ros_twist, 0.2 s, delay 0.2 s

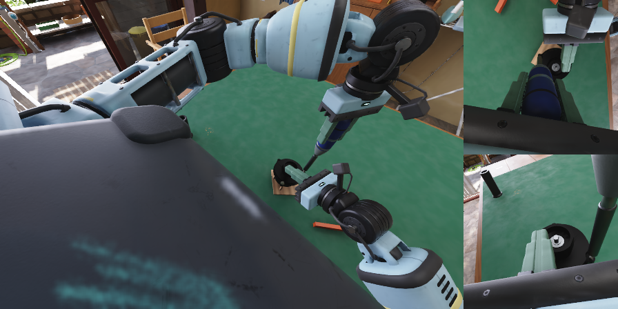R 455 101 129, 24 89 -39, 97 -26 0, 0. L 512 68 265, -4 -5 -100, -87 49 1, 37. Head 45 55. Camera 152 51 568, 41 41 -82, 71 -71 0

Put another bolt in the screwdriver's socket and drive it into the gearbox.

right_twist: {linear: {x: 0.000, y: 0.000, z: 0.000}, angular: {x: 0.00, y: 0.00, z: 0.00}}
right_gripper: {position: 0.000}
left_twist: {linear: {x: 0.001, y: 0.000, z: -0.021}, angular: {x: 0.00, y: 0.00, z: 0.00}}
left_gripper: {position: 0.027}
head: {pan: 0.00, tilt: 0.00}
